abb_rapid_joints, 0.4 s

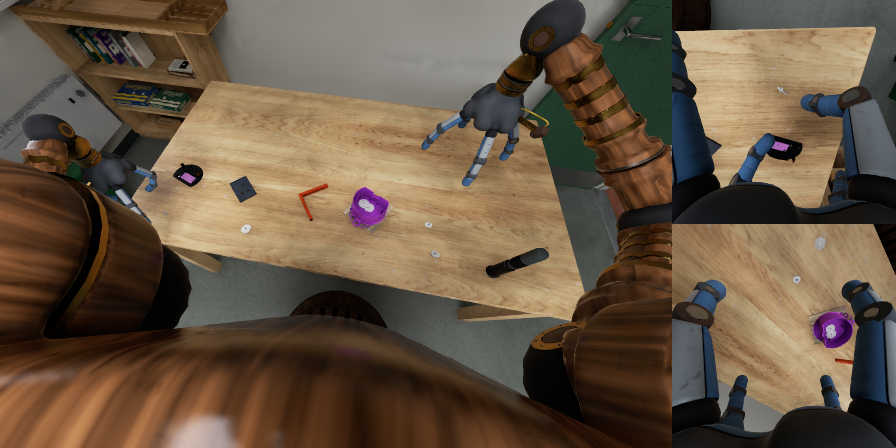R joints 52 71 -70 114 79 -116 -34, 623 -265 330, 0 0 -100, 0 100 0, 195, tips 0 -110 179, 109 0 179, 0 109 179, -109 0 179. L joints 104 57 -75 93 57 -104 -65, 401 788 133, 0 -1 -100, -70 72 -1, 59, tips 0 45 177, 146 0 158, 0 -33 164, -146 0 158. Torso joints 357. Base. Camera 95 13 820, 42 8 -90, 18 -98 0
T_ROB_R: MoveAbsJ [52.0,71.0,-69.6,113.5,79.3,-115.5,-34.4], vmax, fine, tool0;
T_ROB_R: g_MoveTo 195.4;
T_ROB_R: Set_thumb [0.0,-109.6,178.9];
T_ROB_R: Set_index [109.4,-0.1,179.0];
T_ROB_R: Set_middle [0.0,109.4,179.0];
T_ROB_R: Set_ring [-109.4,-0.1,179.0];
T_ROB_L: MoveAbsJ [104.1,56.9,-75.2,93.2,56.9,-103.9,-65.5], vmax, fine, tool0;
T_ROB_L: g_MoveTo 58.9;
T_ROB_L: Set_thumb [0.0,45.4,177.2];
T_ROB_L: Set_index [146.0,0.0,157.5];
T_ROB_L: Set_middle [0.0,-33.1,164.1];
T_ROB_L: Set_ring [-146.0,0.0,157.5];
Set_torso [357.3];
Set_base [0.0,0.0,0.0];

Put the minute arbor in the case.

T_ROB_R: MoveAbsJ [52.0,71.0,-69.6,113.6,79.3,-115.5,-34.4], vmax, fine, tool0;
T_ROB_L: g_MoveTo 29.3;
T_ROB_L: Set_thumb [0.0,27.8,163.0];
T_ROB_L: Set_index [146.2,0.0,157.9];
T_ROB_L: Set_middle [0.0,-21.6,163.1];
T_ROB_L: Set_ring [-146.2,0.0,157.9];
Set_base [0.0,-0.1,0.0];
